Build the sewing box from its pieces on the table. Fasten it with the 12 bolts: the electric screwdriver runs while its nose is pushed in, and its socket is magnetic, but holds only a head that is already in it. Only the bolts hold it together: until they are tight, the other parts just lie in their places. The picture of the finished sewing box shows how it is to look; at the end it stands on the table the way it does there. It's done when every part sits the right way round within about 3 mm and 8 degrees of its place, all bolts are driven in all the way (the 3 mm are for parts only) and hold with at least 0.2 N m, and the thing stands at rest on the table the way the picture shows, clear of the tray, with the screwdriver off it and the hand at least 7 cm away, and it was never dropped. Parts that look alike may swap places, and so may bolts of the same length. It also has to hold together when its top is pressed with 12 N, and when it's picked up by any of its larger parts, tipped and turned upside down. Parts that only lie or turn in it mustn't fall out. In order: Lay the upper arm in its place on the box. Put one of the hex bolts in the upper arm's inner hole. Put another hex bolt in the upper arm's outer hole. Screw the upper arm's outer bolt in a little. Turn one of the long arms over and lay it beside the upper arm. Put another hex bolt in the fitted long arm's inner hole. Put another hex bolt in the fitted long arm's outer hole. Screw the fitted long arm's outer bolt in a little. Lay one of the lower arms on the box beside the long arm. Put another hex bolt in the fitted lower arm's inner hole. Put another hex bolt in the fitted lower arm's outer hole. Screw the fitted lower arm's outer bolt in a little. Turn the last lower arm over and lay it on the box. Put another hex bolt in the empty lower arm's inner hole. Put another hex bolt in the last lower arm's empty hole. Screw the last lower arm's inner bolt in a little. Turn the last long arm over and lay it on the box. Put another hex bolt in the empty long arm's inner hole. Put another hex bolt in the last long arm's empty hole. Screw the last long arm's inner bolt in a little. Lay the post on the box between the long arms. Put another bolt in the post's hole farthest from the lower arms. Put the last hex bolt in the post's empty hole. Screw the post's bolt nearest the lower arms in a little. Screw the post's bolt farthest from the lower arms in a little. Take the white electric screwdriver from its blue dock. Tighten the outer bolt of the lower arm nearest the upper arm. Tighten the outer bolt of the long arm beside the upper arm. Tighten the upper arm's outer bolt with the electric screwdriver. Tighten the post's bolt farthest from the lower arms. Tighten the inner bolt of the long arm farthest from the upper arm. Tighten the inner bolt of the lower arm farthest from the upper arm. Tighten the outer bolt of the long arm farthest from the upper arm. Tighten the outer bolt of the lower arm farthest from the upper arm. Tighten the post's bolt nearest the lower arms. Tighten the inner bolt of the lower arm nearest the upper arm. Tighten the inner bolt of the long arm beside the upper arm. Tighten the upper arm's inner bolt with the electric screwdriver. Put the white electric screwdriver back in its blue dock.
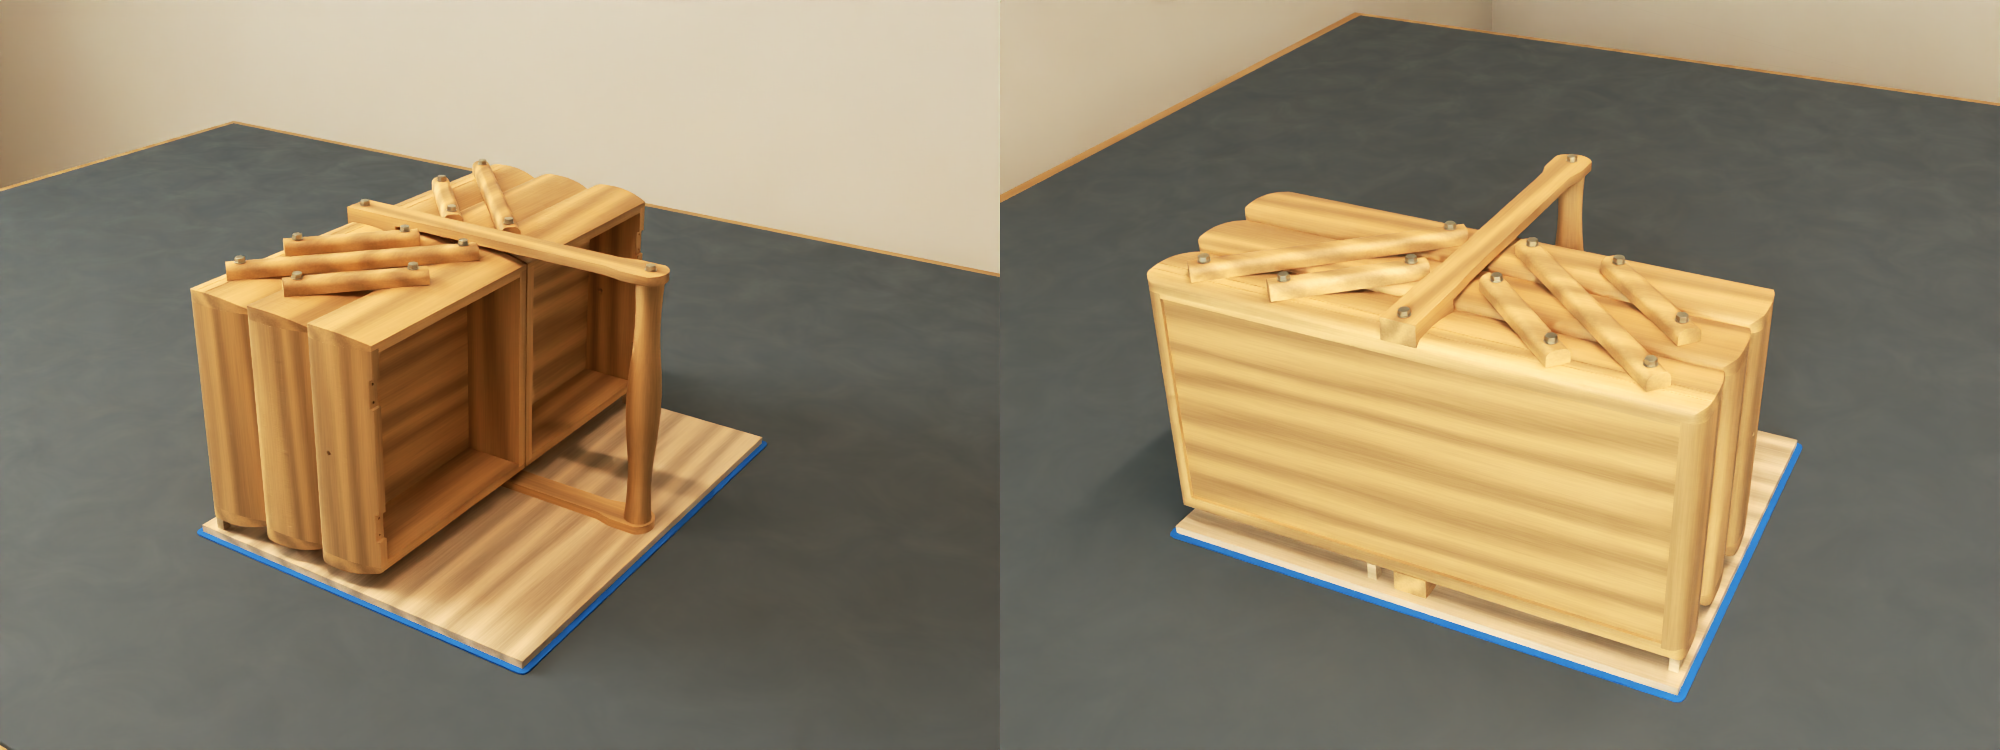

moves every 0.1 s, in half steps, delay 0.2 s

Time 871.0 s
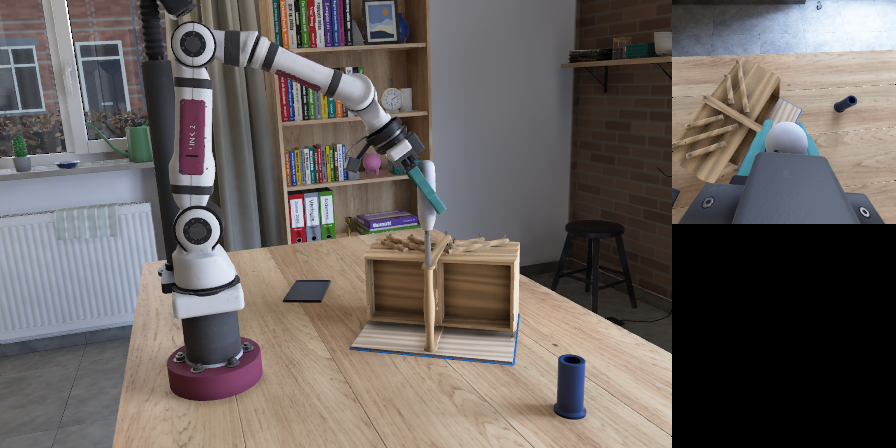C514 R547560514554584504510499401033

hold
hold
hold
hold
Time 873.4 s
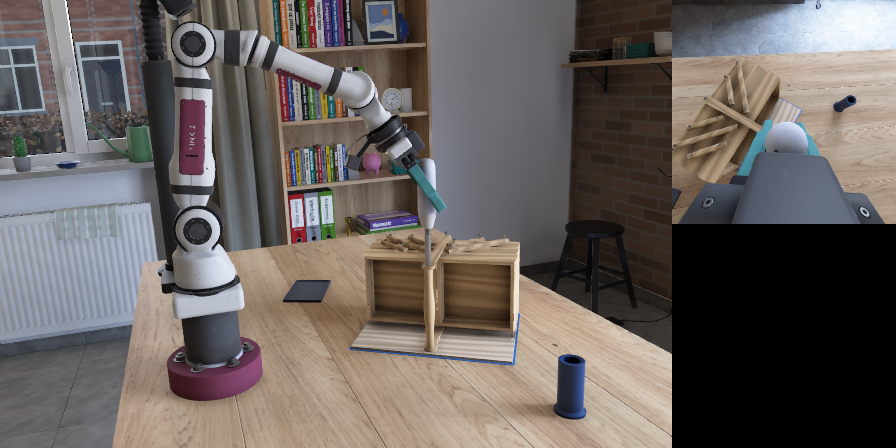C514 R547559514554584503509498400033

R521478531
R534486553
R543492567
R546496574
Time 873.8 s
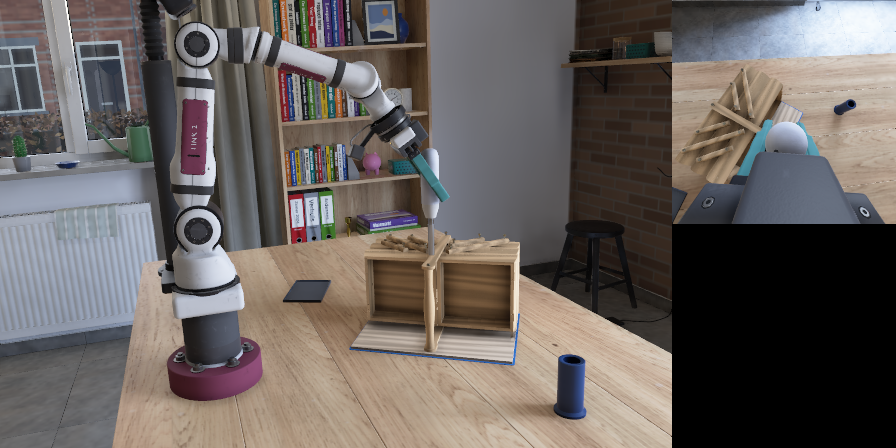C514 R550555518554584503509498400033

R547496576
R541500568
R529504551
R517506532
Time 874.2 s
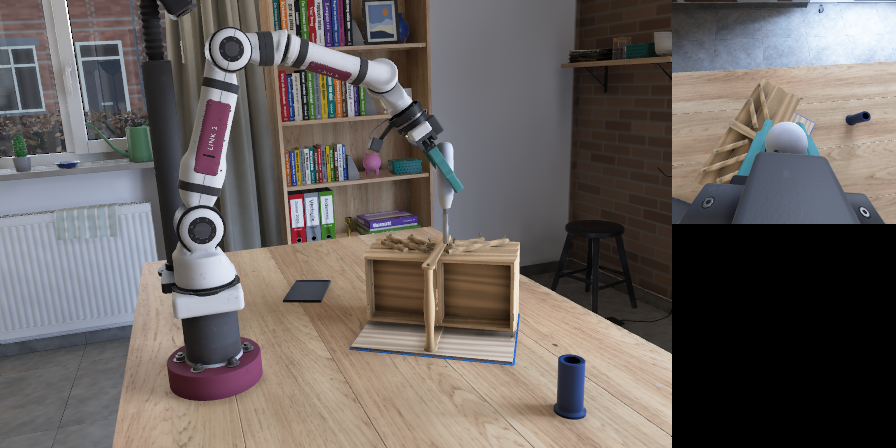C514 R560554533554584503508498400033

R507508512
hold
R498502501
hold
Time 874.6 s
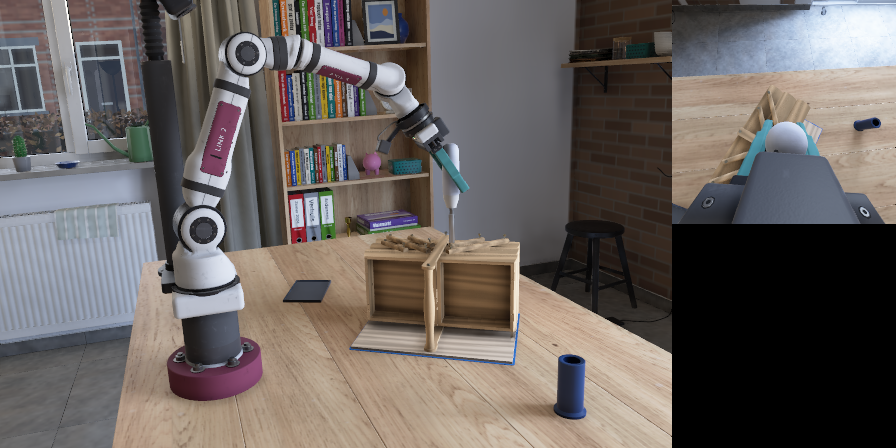C514 R563556539554584504509499400033

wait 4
R499500498
R499504498
R500504500
R500504500
